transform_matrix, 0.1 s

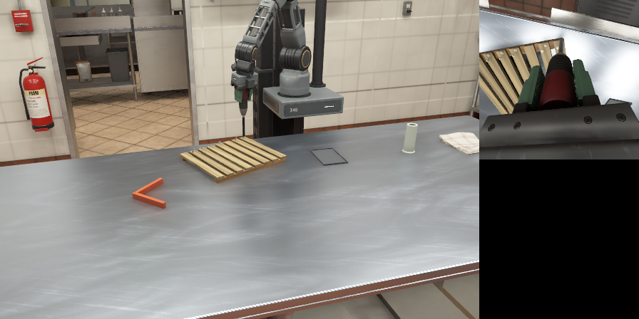R 261 -303 195, -15 -6 -99, -36 93 0, 36. Base. Camera 1879 -716 638, -89 22 -40, 25 97 -2
matrix: -0.919 -0.363 -0.151 0.261 -0.357 0.932 -0.064 -0.303 0.164 -0.004 -0.986 0.195; gripper: 0.036
base: 0.000 0.000 0.000

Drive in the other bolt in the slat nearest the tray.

matrix: -0.921 -0.362 -0.144 0.262 -0.356 0.932 -0.066 -0.302 0.159 -0.010 -0.987 0.189; gripper: 0.026
